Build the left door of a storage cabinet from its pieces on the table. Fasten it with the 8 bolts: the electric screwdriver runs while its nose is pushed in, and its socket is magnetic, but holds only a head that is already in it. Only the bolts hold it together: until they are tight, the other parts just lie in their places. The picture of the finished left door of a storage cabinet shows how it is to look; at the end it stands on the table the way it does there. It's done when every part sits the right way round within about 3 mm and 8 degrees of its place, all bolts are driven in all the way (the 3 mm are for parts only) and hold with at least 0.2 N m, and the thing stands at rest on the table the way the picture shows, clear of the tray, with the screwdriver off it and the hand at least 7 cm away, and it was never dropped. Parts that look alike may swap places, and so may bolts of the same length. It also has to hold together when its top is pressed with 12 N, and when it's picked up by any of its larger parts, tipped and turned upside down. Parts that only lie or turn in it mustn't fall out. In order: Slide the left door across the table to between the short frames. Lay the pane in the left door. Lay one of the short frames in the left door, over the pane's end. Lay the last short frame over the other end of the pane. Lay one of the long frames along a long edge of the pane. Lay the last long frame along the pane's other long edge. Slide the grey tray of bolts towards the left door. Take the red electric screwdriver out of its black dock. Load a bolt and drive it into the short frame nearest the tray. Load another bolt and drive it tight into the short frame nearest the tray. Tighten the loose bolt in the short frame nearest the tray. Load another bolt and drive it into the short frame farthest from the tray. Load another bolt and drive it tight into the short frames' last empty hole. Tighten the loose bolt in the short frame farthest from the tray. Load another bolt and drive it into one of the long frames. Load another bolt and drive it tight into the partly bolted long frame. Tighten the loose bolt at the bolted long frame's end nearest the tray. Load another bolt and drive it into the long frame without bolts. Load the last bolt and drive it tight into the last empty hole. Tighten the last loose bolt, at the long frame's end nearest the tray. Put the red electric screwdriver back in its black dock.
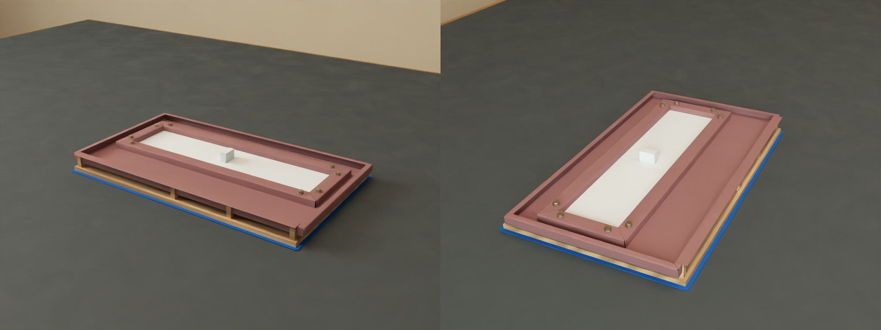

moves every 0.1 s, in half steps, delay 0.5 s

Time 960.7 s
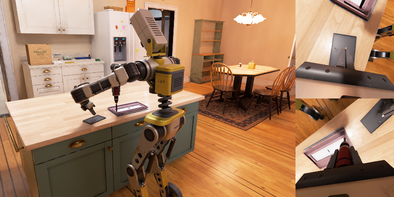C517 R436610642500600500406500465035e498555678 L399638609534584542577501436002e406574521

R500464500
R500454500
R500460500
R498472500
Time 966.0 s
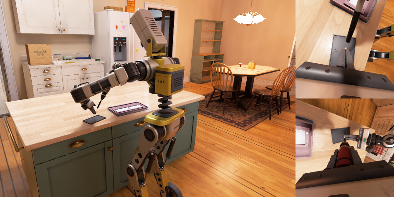C517 R416601630463582455470444423035e504565680 L400636611534584542577500436002e406573522

R500500500494514492500 L501498504
R500500498486528484500 L499498504
R500500498479544476500 L497496503
R500500498476552471500 L498494500
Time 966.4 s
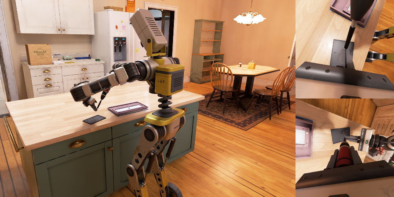C517 R416601630463582455470444423035e504565680 L402631613534584542577501436002e405572522

R500500498474556471500 L500494498
R500500498473558468500 L502494499
R502502500473558468500 L506496501
R500502500475558469500 L505498503
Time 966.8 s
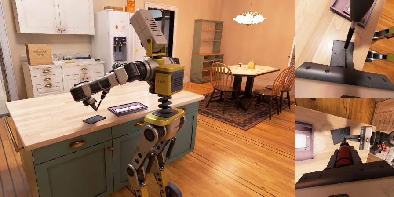C517 R416601631463582456457443430035e504565680 L402631613534585541577500436002e405572523

R500502500475558469500 L503498505
R498500500475558469500 L501496504
R499500498475558469500
R500500498475558469500
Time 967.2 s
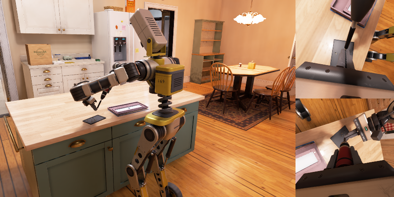C517 R416600630463581455422447467035e504565680 L402631613533585541577501436002e405572522

R500500498475558469500 L502496500
R500502500475556469500e498494501
R500502500475554469500 Le498494501
R500502500478548474500
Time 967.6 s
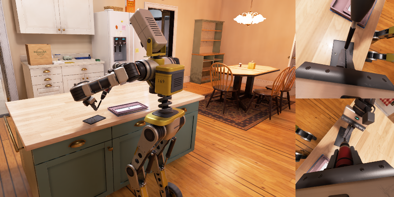C517 R417601631463582456407466515035e504565680 L402631613533585541577500436002e405572523

R500502498484536481500
R500502498492520490500
R499500498497508495500
hold
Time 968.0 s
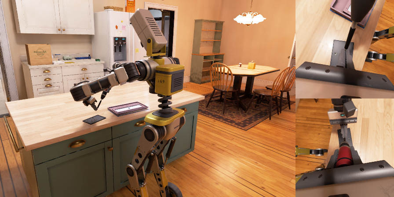C517 R417600630463582456419495558035e504565680 L402631613533585541577501436002e405572523

hold
R500502498
hold
hold
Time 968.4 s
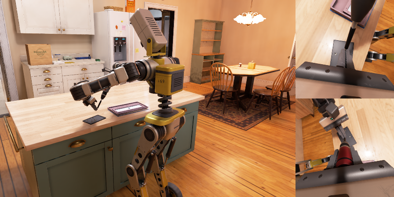C517 R417600630463582456438514577035e504565680 L402631613533585541577501436002e405571523

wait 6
L502498500
R500502500501496502500 L502500500
R500502500506486508500
R498500500511474513500 L500500502
R499500498519460521500 L498498501
R500500498524448529500 L498496500
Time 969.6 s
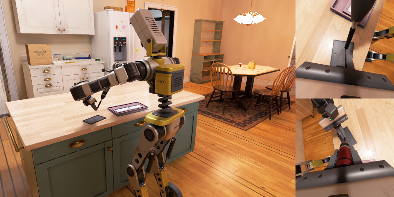C517 R417600630463582456439515578035e504565680 L402631613533585541577501436002e405571523

R500498498523444531500 L500496498
R500500498523442531500 L502496499
R499500498525442531500 L504498501
R498500500527442532500 L505500503
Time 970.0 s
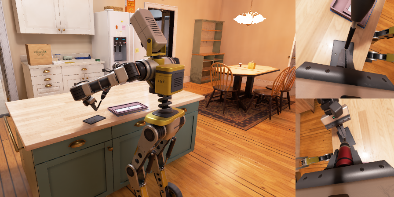C517 R417601631464582456428505569035e504565680 L402631613534585541577501436002e405571523

R498500500527442532500 L505498505
R499500498525442531500 L501498504
R499500498525442533500 L500496502
R500500498525442533500
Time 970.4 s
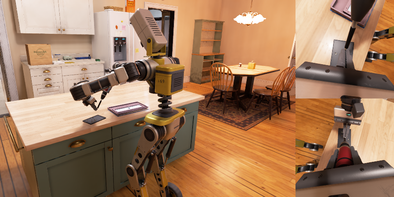C517 R417601631463582456408476531035e504565680 L402631613533585541577501436002e405571522

R500500498525442531500
R500500498525442531500 L504496501
R498500500525444531500
R498500500522450528500
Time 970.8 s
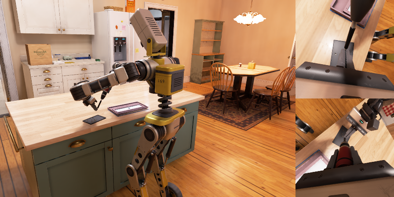C517 R416601631463582456414453483035e504564680 L402631613534585541577500436002e405571523

R498500500517462521500
R499500498511474515500
hold
R499500498501498502500
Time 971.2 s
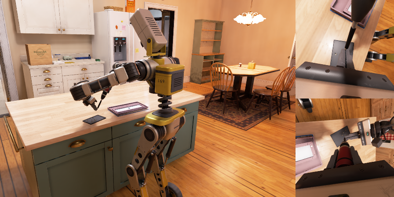C517 R417601631464582455444443440035e504564680 L402631613533585541577501436002e405571523

hold
hold
hold
hold
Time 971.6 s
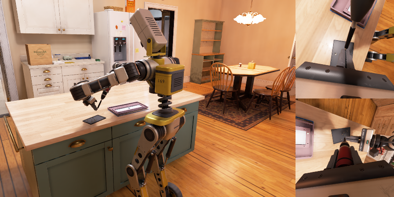C517 R417601631464582455470444423035e504564680 L402631613533585541577501436002e405571523

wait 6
L500500500
L500504498
L497510495
L494516490
L493520488
L491522487
L493522488
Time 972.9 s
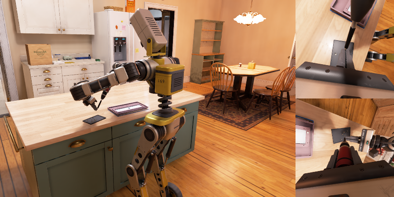C517 R417601631464582456470445422035e504564680 L402631613533585541577501436002e405571523

L494520490
L496514493
L497508495
hold
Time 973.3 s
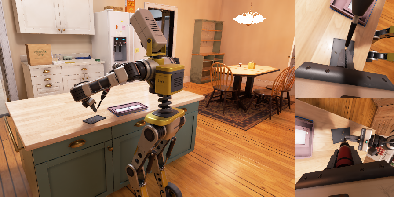C517 R417601630463582456470445422035e504564680 L401634612534584542577501436002e405572522

hold
L500500500
hold
hold
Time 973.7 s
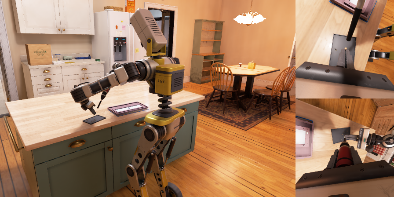C517 R417601630463582456470445422035e504564680 L400638610534584542577500436002e406573521

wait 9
L501496502
L503492505
L508484510
L511474515
L511472515
L507478512
L506484508
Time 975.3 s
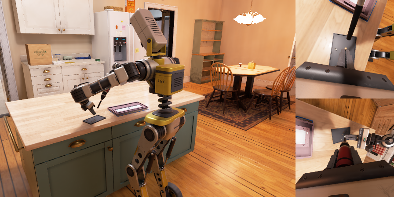C517 R417601631463582456470445422035e504564680 L399638610534584542577501436002e406573521

L505490503
R500498500497504497500
R500500500493514494500 L501498502
R500500498487528486500 L499498504
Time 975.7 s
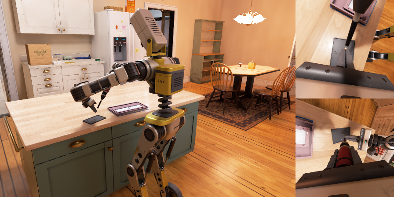C517 R417601631463582456470445422035e504564680 L401633612534584542577501436002e405572522

R502498499481542477500 L497498503
R500498498476550471500 L498496501
R500500498473554470500 L500494498
R502502499471556468500
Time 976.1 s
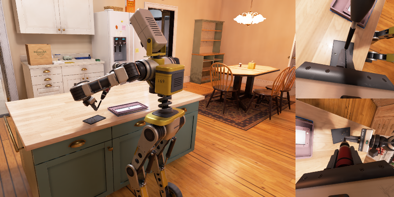C517 R417601631464582456468444423035e504564680 L402631613534585541577501436002e405571523

R502502499473558468500 L506498501
R500502498475558467500
R500502498474558466500 L503498503
R500502498473558468500
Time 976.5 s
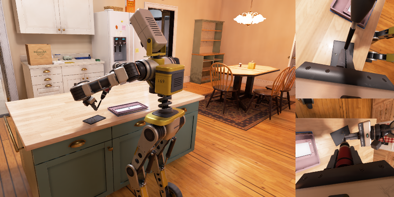C517 R416600631463582456440443444035e504564680 L402631614534585541577500436002e405571523

R500500498475558469500 L500496502
R500498498473558468500
R500500498473556468500
R500500498473556468500
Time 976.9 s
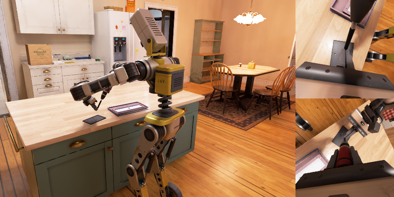C517 R417601631463582456412454489035e504565680 L403631614533585541577501436002e405571523

R500500498474554471500
R499496498477548476500 L502502500
R500498500501498502500 L500500500
R500498500509478513500
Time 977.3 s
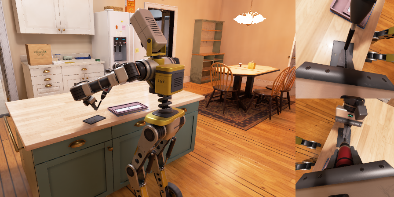C517 R417601630463582456410479537035e504565680 L402631614534585541577500436001e405571523

hold
hold
hold
hold
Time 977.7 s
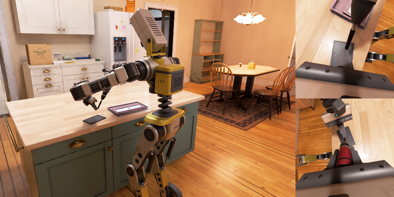C517 R417601631464582456430508571035e504565680 L402631614534585542577501436000e405571523

hold
hold
hold
hold
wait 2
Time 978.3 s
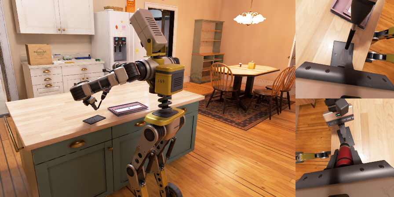C517 R417601631464582456424501565035e504565680 L402630614534584542577501436000e405571523

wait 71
R503494503
R505486505
R509476513
R514468518
R512468518
R508476510
R505488505
hold
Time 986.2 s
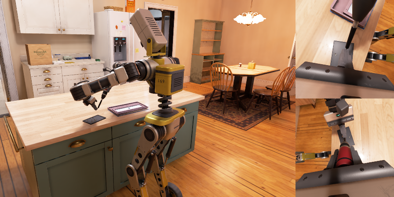C517 R418599631464582456424501564035e504564680 L402630614534584542577501436000e405571523

hold
hold
hold
hold
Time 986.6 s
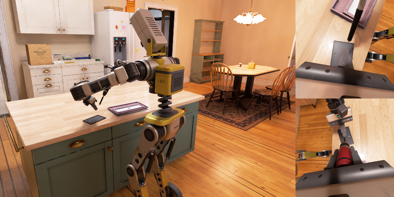C517 R420594634464582456424501565035e507562682 L402630614534584542577501436000e405571523

hold
hold
hold
hold
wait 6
